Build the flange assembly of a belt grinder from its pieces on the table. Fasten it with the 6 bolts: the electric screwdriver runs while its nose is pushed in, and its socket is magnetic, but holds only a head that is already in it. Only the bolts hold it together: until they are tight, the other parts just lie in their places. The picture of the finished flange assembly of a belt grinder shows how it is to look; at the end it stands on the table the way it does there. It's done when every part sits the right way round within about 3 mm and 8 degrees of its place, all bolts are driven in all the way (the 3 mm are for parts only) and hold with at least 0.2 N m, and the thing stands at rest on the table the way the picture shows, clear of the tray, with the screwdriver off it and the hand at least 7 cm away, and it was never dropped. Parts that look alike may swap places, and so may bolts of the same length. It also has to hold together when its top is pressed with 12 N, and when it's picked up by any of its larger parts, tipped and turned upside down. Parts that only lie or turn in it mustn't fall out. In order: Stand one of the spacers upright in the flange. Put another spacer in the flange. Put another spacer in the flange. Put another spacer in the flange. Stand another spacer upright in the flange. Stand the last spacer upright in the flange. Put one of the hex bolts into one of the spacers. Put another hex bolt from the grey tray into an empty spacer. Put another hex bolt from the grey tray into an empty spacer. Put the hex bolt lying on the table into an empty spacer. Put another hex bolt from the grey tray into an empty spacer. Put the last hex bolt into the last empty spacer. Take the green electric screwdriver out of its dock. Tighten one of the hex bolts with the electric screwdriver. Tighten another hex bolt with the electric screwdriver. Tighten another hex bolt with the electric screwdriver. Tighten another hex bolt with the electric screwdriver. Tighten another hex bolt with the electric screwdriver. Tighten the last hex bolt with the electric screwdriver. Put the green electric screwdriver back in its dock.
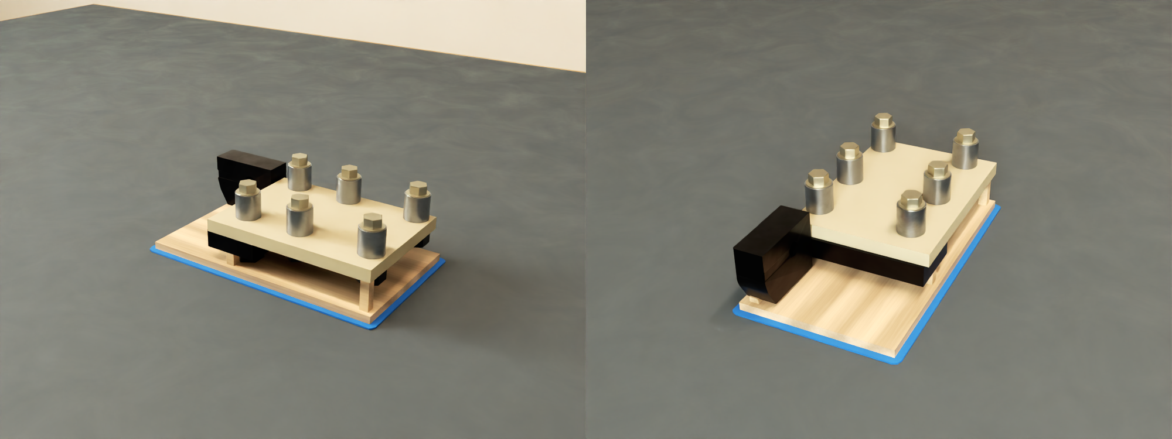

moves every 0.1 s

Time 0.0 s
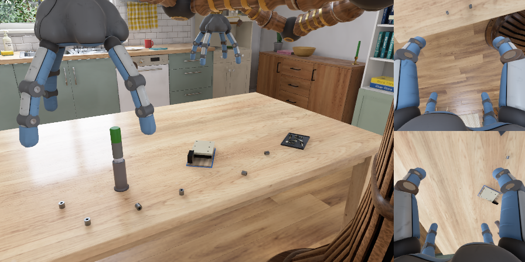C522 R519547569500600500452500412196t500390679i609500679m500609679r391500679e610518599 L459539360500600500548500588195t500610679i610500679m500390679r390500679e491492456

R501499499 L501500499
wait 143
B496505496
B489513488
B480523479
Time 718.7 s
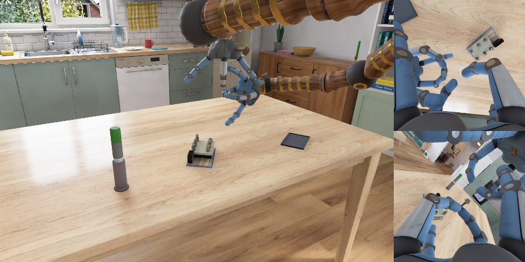C522 R532582537430501429429500570000t500492662i617500677m500509662r385500677e656554518 L527568531500600499492499400021t500521663i644500660m500480663r354500657e504506429

R489498486 L512500511
R494499492 L506500504
L502499499
hold
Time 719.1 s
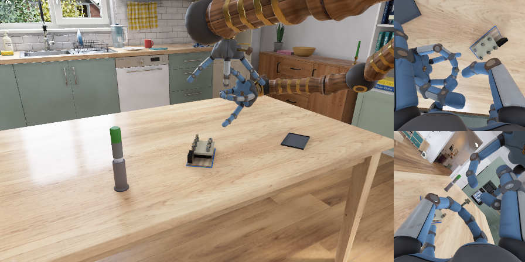C522 R530582535430500429429500570000t500492662i617500677m500509662r385500677e655556516 L529568534500600500492500400021t500521663i644500660m500480663r354500657e507506432

R501498498
Rm501495496
hold
R500499498
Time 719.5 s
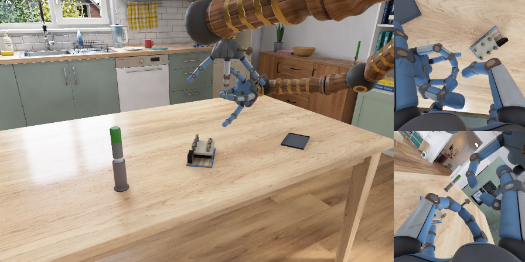C522 R530582535430500429429500570000t500492662i617500677m500509662r385500677e656556516 L529568534500600500492500400021t500521663i644500660m500480663r354500657e507506432

hold
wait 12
Rt500504496
hold
hold
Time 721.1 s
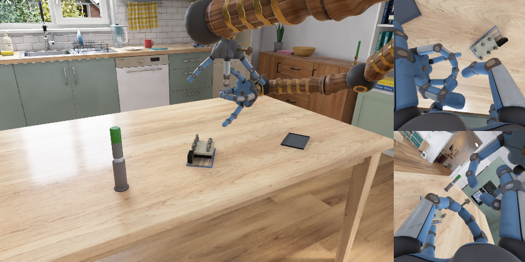C522 R530582535430500429429500570000t500491662i617500677m500509662r385500677e655556516 L529568534500600500492500400021t500521663i644500660m500480663r354500657e507506431

hold
Rm500495497
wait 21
Rm500496497
hold
hold
hold
hold
hold
hold
hold
hold
hold
hold
hold
hold
hold
hold
hold
hold
hold
hold
L500500499
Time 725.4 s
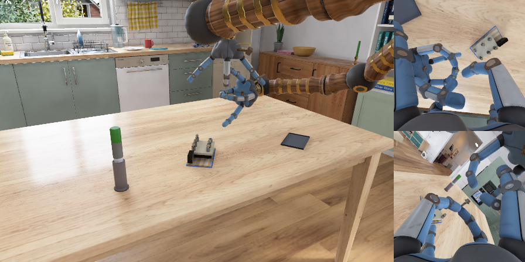C522 R530582535430500429429500570000t500491662i617500677m500509662r385500677e655556516 L529568534500600500492500400021t500521663i644500660m500480663r354500657e507506431

L502504499
L504508500
L504512501
L503512502
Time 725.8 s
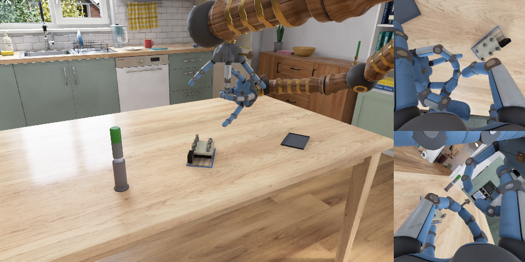C522 R530582535430500429429500570000t500491662i617500677m500509662r385500677e655556516 L530573535500600499492499400021t500521663i644500660m500480663r354500657e509507432

L501511500e506502503
L500508498
L499504497
L500501498
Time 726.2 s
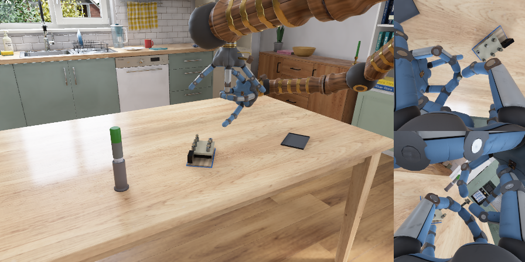C522 R530582535430500429429500570000t500491662i617500677m500509662r385500677e655556516 L530576535500600500492500400021t500521663i644500660m500480663r354500657e509509432

hold
Lt500497500i502500498m500503500
Lt500495500m500505500
L500499498t500495500
Lt500495500i503500497m500505500
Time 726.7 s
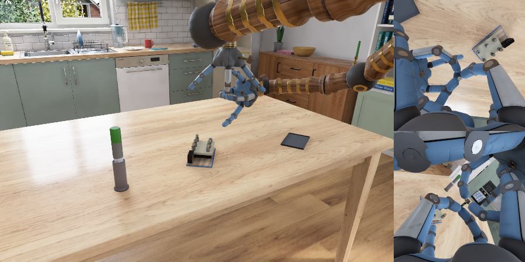C522 R530582535430500429429500570000t500491662i617500677m500509662r385500677e655556516 L531576535500600500492500400014t500517663i643500661m500483663r354500657e509509432

Lt500495500m500505500
Lt500495500m500505500
Lt500499499m500501499
Lt500499498i502500498m500504496r503500503
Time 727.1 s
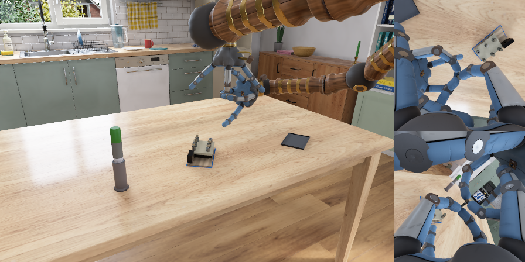C522 R530582535430500429429500570000t500491662i617500677m499509662r385500677e655556516 L530576535500600500492500400007t500513663i642500661m500486664r354500657e509508432

Lt500499497i499500501m500505495r507500506
Lt500497498i497500503m500506496r508500506
Li496500503m500504498r508500506
Lr508500506
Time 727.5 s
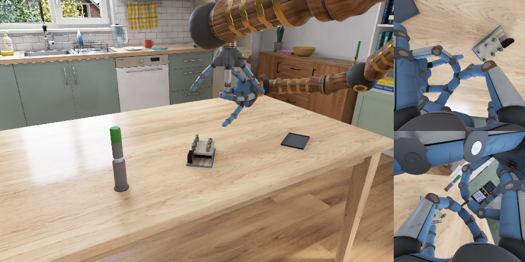C522 R530582535430500429429500570000t500491662i617500677m499509662r385500677e655556516 L531576535500600500492500400005t500513662i639500664m500488662r362500664e509509432

Rm501496498 Li497500502r507500505
Li496500503r507500505
Li495500503r506500504
Li495500503
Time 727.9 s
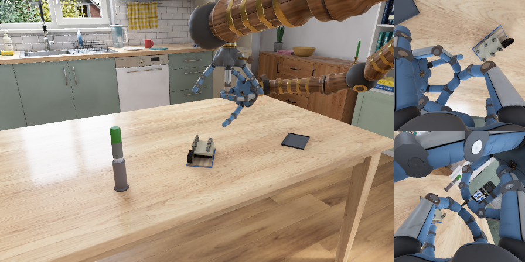C522 R530582535430500429429500570000t500491662i617500677m500509662r385500677e655556516 L531576535500600500492500400004t500512662i634500667m500489662r370500669e509509432

Rm501496497 Lr503500502
Li495500503m500503498
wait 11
Lt500498499
hold
hold
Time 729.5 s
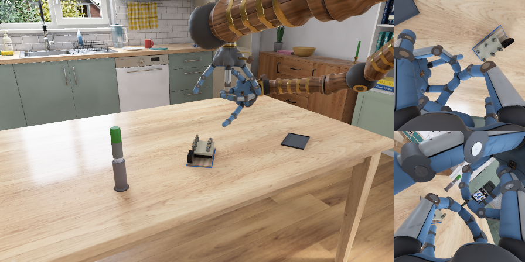C522 R530582535430500429429500570000t500491662i617500677m500509662r385500677e655556516 L531576535500600500492500400003t500512662i627500671m500489662r373500671e509509432

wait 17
R500499498t500502498m500498499
R500500497t500501500m500499500 L500498498
R500503497t500499500m500501500 L500495498
R500505497t500498500m500502500 L500492498
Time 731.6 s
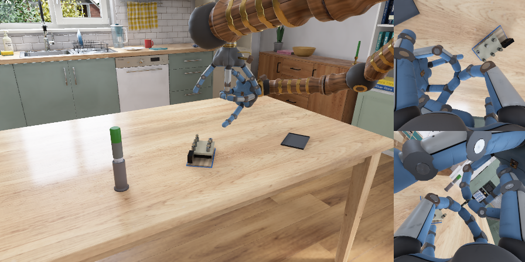C522 R530582534430500429429500570000t500491663i617500677m500510663r385500677e655556516 L530575535500600500492500400003t500511662i627500671m500489662r373500671e509508432

R502505500t500497500m500503500 L499489497t500498499m500504498
R507504506t500494500i508500496m500506500r491500496 L498485495
R515502512501500499500t500491500i517500490m500509500r483500491e499493507 L493485490
R521500517i521500487r480500488 L485491483t500498499
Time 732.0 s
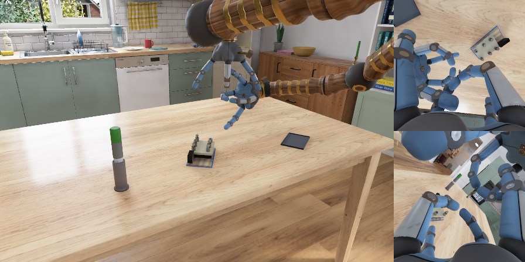C522 R533585537429500429429500571010t500485662i623500674m500515662r377500674e655555517 L529570533500600500492500400001t500511662i627500671m500490661r373500671e507507431

R528499520i520500486m500505501r484500489 L479498477500501499500e480502483
R533498518500500500500i514500489r485500489 L475503474500504499500
R536498516i509500493e510493506 L477513476500509500500
R535499513r493500494 L485525483499514500500
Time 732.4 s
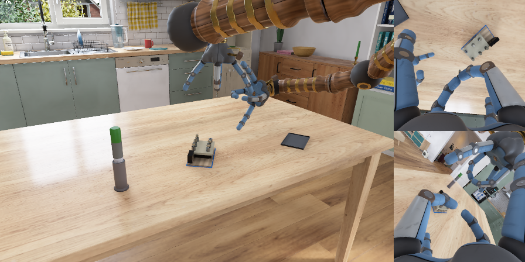C522 R547585546429501430430500571019t500481662i643500660m500520663r358500661e661554518 L519572523500600501485501401001t500511662i627500671m500490662r373500671e497509421

R529499511i502500498r496500497 L492534490499518500500
R521499507 L494539494500521500500
R512499503 L494541494500522500500e503515497
R504499499i501500499 L494540493500522500500
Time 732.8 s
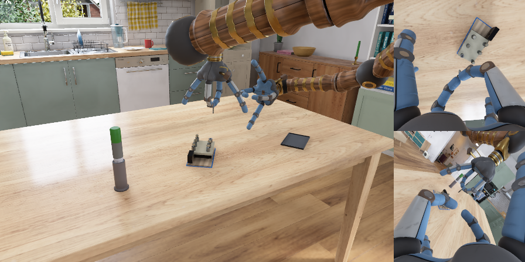C522 R556585550429501430430500571020t500481662i645500658m500520663r354500657e666553519 L516589521500600499456500410001t500510662i627500671m500490662r373500671e496516418

L495536493500520500500
R500498498 L496530494501517500500
L497522495501514500500
L498516496501510500500
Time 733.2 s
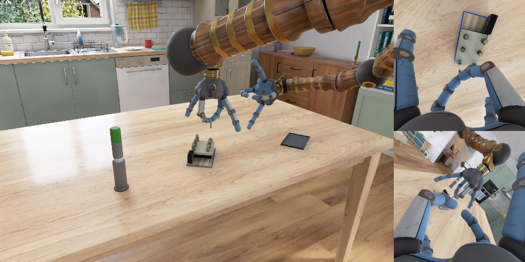C522 R556585550429501429429500571020t500481662i646500657m500520663r354500658e665553519 L514603519500600499433500426001t500510662i627500671m500490662r373500671e497522416

L500509498500505501500
hold
L501500499500500500500
hold
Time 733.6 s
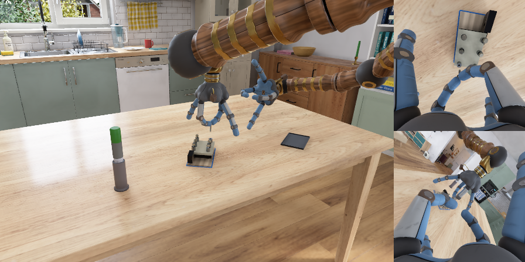C522 R556585550429501429429500571020t500481662i646500657m500520663r354500658e665553519 L514606519500600499430499429001t500510662i627500671m500490662r373500671e498523416

hold
L500498498501500500500
hold
hold
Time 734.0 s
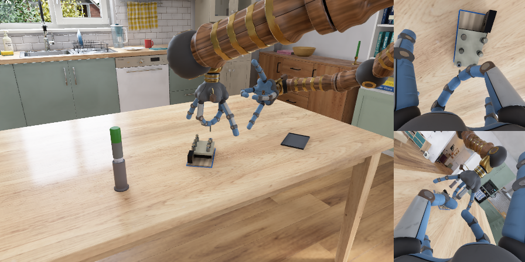C522 R556585550429501429429500571020t500481662i646500657m500520663r354500658e665553519 L514605518500600500430500429001t500510662i627500671m500490662r373500671e497523415

hold
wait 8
Lt500497498
hold
hold
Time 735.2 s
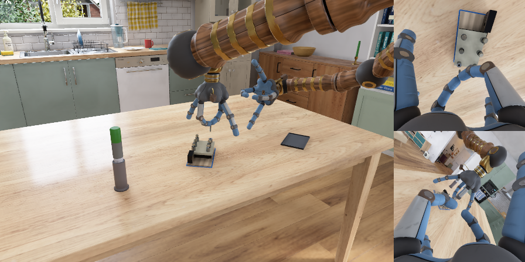C522 R556585550429501429429500571020t500481662i646500657m500520663r354500658e665553519 L514605518500600500430500429001t500510662i627500671m500490662r373500671e497523415

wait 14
Lm500503499
hold
hold
hold
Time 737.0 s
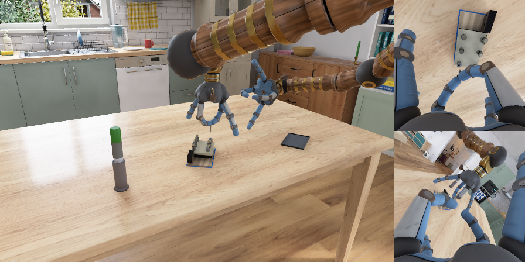C522 R556585550429501429429500571020t500481662i646500657m500520663r354500658e665553519 L514605518500600500430500429001t500510662i627500671m500490662r373500671e497523415

hold
hold
hold
hold
hold
hold
hold
hold
hold
hold
hold
hold
hold
hold
hold
hold
Lm500504498
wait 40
L500503498500500499500
L501508498501500498500e503502502
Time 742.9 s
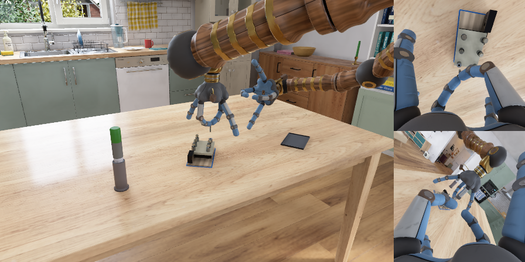C522 R556585550429501429429500571020t500481662i646500657m500520663r354500658e665553519 L514606518500600500430500429000t500510662i627500671m500490662r373500671e498524415

L502511499502500498500
L501510499502500498500
L500509498
L499507498
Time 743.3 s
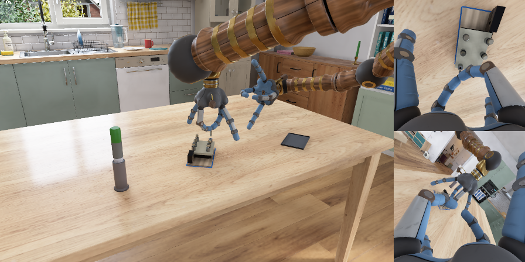C522 R556585550429501429429500571020t500481662i646500657m500520663r354500658e665553519 L514611518503600502430503429000t500510662i627500671m500490662r373500671e498526414

L500505499
L500502499
L500500498
hold
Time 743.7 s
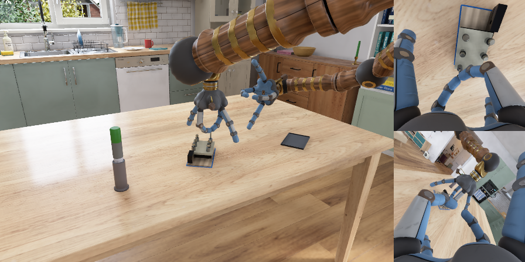C522 R556585550429501429429500571020t500481662i646500657m500520663r354500658e665553519 L514613519503600502430503429000t500510662i627500671m500490662r373500671e498527414

hold
L501499498
L502500498
hold
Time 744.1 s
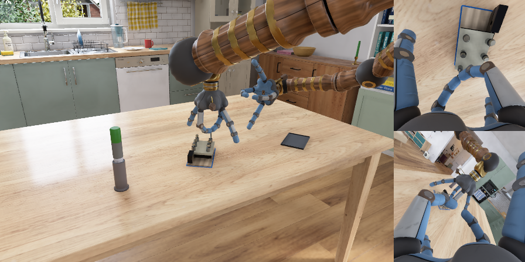C522 R556585550429501429429500571020t500481662i646500657m500520663r354500658e665553519 L515613518503600502430503429000t500510662i627500671m500490662r373500671e498527414

L501500499
L500499500
L499499500
L499499499m500504497
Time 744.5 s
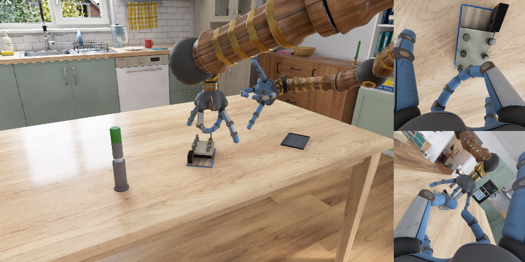C522 R556585550429501429429500571020t500481662i646500657m500520663r354500658e665553519 L515613519503600502430503429000t500510662i627500671m500490662r373500671e499527414

L499499498
L499499497
L500500497
L502500497
